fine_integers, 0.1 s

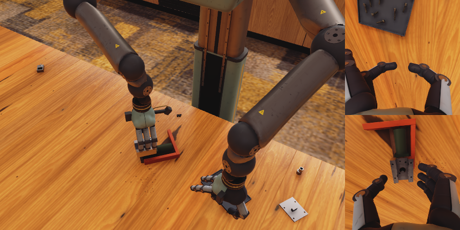R 456 -1 858, 1 0 -100, 66 75 0, 69, tips 0 -44 145, 23 42 147, 0 42 147, -23 42 147. L 550 356 861, -4 -5 -100, 20 98 -5, 22, tips 0 21 129, 23 -102 129, 0 -19 131, -23 -103 129. Base. Camera 1035 489 1679, -61 -39 -69, -54 84 0
45636,-91,85816,11059,29351,21,6893,0,-4424,14496,2303,4221,14661,0,4239,14662,-2303,4207,14665,54979,35565,86072,-3134,-30905,786,2205,0,2101,12854,2303,-10218,12945,0,-1874,13060,-2303,-10276,12892,0,0,0

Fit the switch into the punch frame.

45689,-628,86428,11059,29350,21,6960,0,-4521,14478,2303,4307,14660,0,4305,14663,-2303,4226,14667,54275,35121,86134,-2872,-30995,726,2206,0,2173,12862,2303,-10248,12918,0,-1848,12993,-2303,-10324,12925,1,1,2
